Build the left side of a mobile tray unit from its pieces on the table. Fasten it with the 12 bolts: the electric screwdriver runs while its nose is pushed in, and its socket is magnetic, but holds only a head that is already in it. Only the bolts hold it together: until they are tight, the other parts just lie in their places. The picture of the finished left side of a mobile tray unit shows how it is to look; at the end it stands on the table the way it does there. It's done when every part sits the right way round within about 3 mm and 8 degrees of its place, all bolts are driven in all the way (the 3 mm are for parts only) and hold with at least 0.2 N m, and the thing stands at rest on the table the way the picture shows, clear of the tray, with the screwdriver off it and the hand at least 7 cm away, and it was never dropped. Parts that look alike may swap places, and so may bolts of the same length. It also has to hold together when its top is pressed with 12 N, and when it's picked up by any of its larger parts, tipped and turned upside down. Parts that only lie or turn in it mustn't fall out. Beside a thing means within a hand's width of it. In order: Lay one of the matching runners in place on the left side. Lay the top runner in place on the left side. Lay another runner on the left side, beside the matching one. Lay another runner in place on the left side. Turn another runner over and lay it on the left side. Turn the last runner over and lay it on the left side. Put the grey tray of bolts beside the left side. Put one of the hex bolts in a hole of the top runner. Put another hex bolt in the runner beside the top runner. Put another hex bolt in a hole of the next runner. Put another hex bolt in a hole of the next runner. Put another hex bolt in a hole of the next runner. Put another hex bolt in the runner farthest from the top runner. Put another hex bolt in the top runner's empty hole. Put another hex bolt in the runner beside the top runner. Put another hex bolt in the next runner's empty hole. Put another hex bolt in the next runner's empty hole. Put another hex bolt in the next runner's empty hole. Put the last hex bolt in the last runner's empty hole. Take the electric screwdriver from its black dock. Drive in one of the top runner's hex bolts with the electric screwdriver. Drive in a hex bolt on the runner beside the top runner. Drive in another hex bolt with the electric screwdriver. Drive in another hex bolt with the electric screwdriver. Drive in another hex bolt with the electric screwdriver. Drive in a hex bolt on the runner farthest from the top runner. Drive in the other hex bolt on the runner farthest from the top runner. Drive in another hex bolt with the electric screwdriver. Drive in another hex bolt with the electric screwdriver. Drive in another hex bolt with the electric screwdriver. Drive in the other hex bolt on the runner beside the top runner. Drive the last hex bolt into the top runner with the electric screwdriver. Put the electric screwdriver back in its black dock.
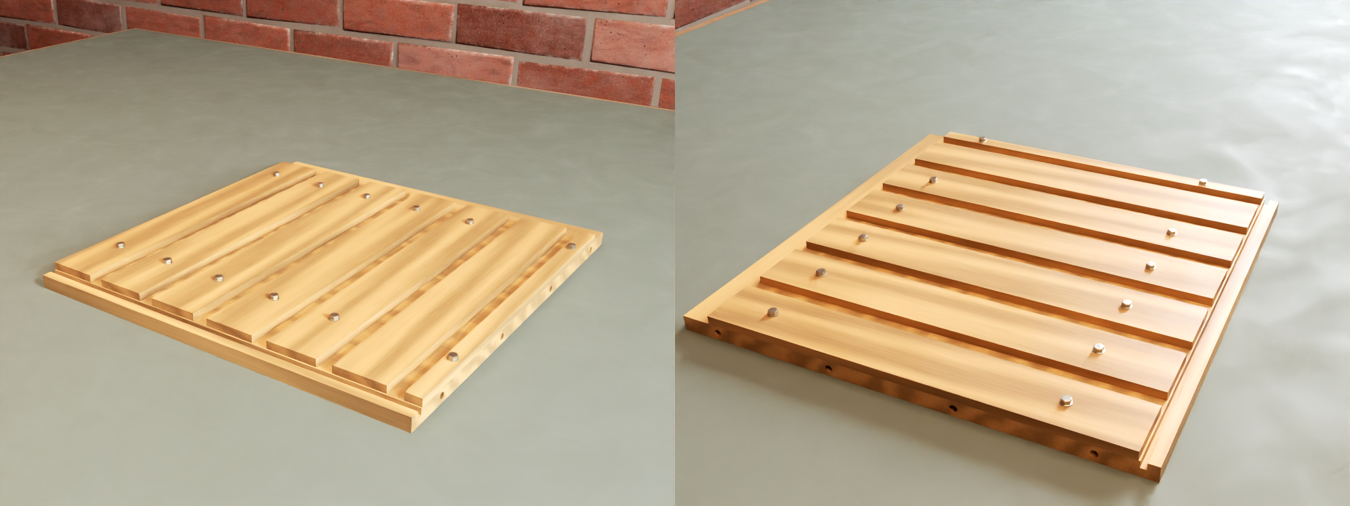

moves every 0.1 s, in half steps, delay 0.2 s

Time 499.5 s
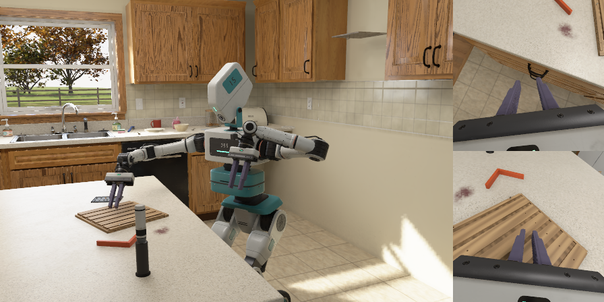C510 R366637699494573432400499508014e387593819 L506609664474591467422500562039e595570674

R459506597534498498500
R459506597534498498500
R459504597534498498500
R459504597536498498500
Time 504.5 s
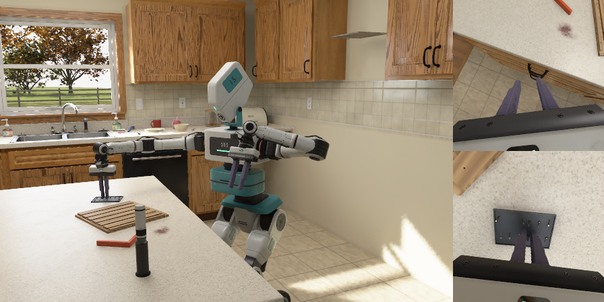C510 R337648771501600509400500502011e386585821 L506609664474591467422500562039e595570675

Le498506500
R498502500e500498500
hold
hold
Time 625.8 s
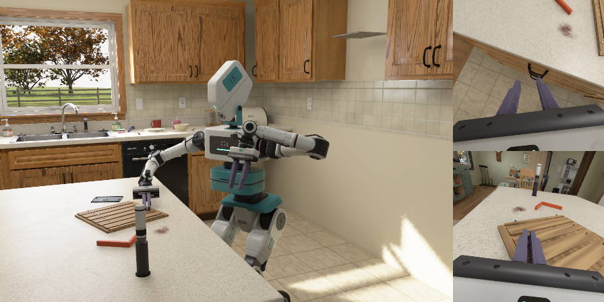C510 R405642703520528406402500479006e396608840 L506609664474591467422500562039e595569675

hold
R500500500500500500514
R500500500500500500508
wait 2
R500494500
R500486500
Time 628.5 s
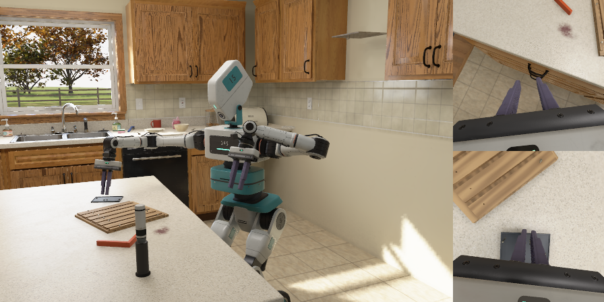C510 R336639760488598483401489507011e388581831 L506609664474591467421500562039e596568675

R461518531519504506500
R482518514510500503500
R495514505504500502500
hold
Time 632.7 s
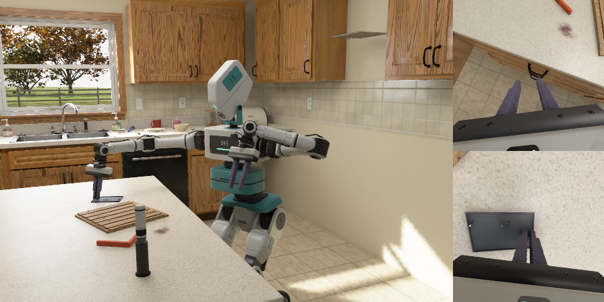C510 R325648770483599501402483508006e387583824 L507609664474591467422500562039e596568675

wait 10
R500496500e500490500
R500484500
R497462492496500500500
R492444485494498499500
R488432467486496498500
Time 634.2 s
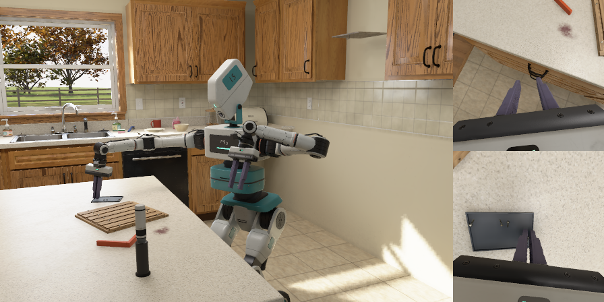C510 R324646770483599501402483508006e387581824 L506609665474591467422500562039e596568675

R486430449477494497500
R497436438471492495500
R516446432467490494500
R540458431463490494500
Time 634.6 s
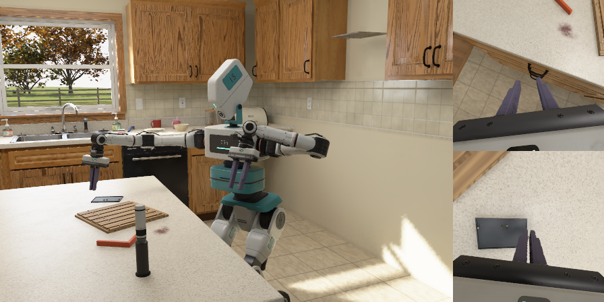C510 R322631761486598487401486507006e386577820 L506609664474591467421500562039e596568675

R565470434461490492500
R581480438461490492500e508514568
R588486443461490492500
R593494449463490490500
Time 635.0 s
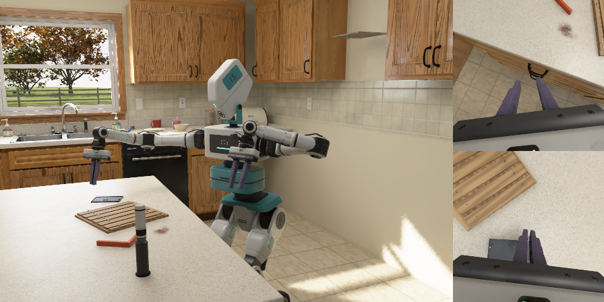C510 R333622746492591460400492502006e387579829 L506609664474591467422500562039e596568675

R593498455467490492500
R594504461469492494500
R597510467471492493500
R596518475475492493500
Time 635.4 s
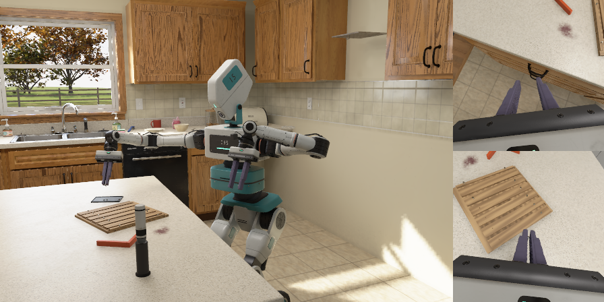C510 R353621735499578437400496497006e391582843 L506609664474591467422500562039e596568675

R595524483479494494500
R595526487481494494500
R593528489483494496500
R585532490486496498500
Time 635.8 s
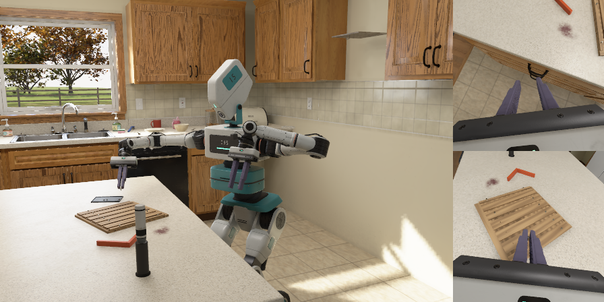C510 R374625729505565424400499493006e395582853 L506609664474591467422500562039e596568675

R579534489488496497500
R561532487490496497500
R536532484
R518526486498498498500
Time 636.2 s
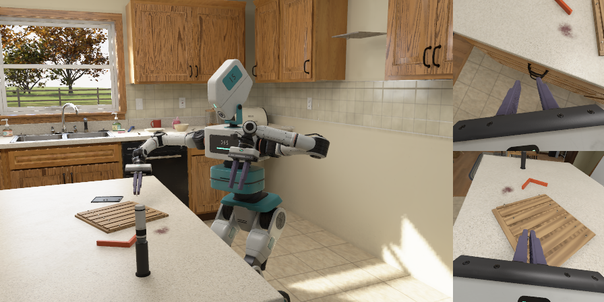C510 R392632727508556418400500490006e397582856 L506609664474591467421500562039e596568675

R507518491
R500510496
hold
hold
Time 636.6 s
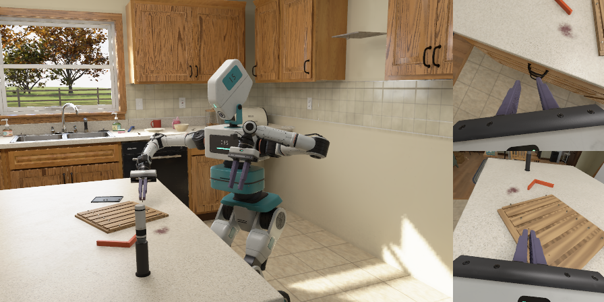C510 R395637724509555417401501489006e396584854 L506609664474591467422500562039e596568675

hold
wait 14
R501500490498500500500
R503502471494500499500
R503504457490500497500
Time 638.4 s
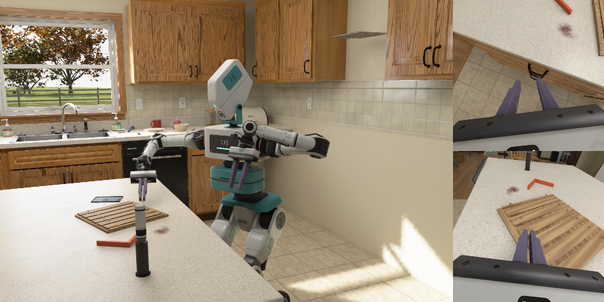C510 R395637724509555417401500489006e395585853 L506609664474591467422500562039e596568675

R504504449486500500500e486520465
R505504455488500499500
R503504471
R501508488498502500500
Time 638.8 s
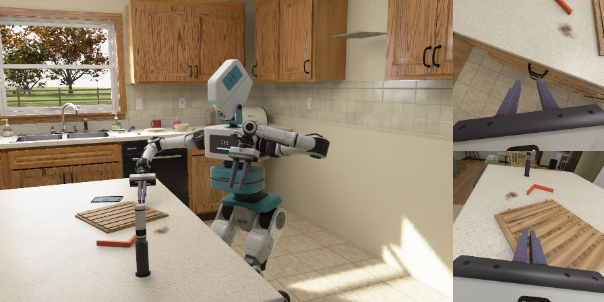C510 R396638714510547413401500489006e393589846 L506609664474591467421500562039e596568675

R501510494
R502510496
R500506498
R500504498
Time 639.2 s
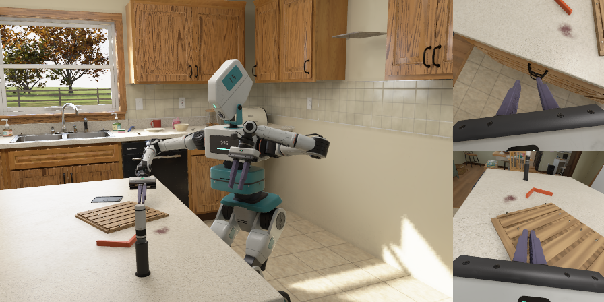C510 R396640711509546412401500490006e392591844 L506609664474591467421500562039e596568675

hold
R500502498
R500500498498500500500
R502500498496498498500
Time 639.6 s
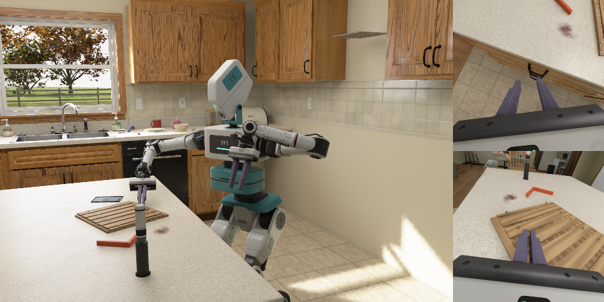C510 R396640711509546412401500489006e392591843 L506609664474591467422500562039e596568675

R500500500492498499500
R502500500486500498500
R500502502484502498500
R498504502484500498500
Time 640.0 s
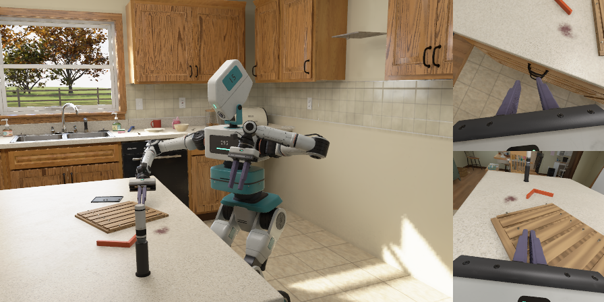C510 R397640710511541410401500488006e393593844 L506609664474591467422500562039e596568675

R498504502486500498500
R496506504488500499500
R496508504
hold
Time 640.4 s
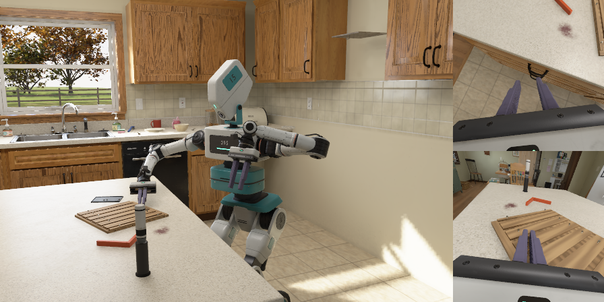C510 R397640711511529405401501489006e398604848 L506609665474591467422500562039e596568675

hold
hold
hold
hold
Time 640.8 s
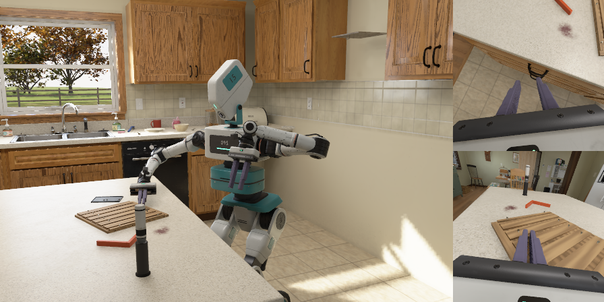C510 R397640711511527404401500488006e398605848 L507609665474591467421500562039e596568675

hold
hold
R498502502
R500496500506500501500
